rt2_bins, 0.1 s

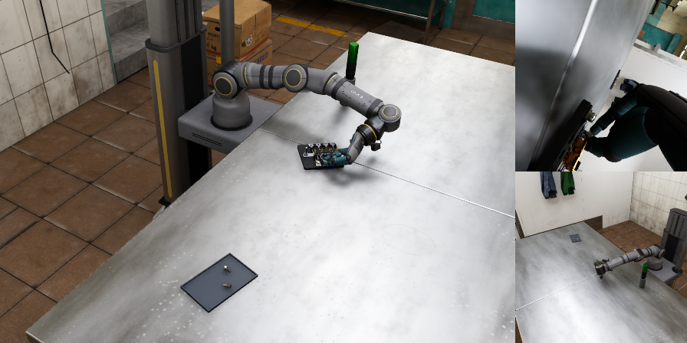R 515 -185 27, -82 -36 -44, 40 -92 0, 1, tips 13 28 105, 13 46 106, 6 37 60. Base. Camera 997 -1358 949, -41 68 -61, 85 53 1

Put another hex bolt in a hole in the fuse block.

0 128 128 128 128 128 128 252 128 126 128 128 130 128 128 128 128 128 128 128
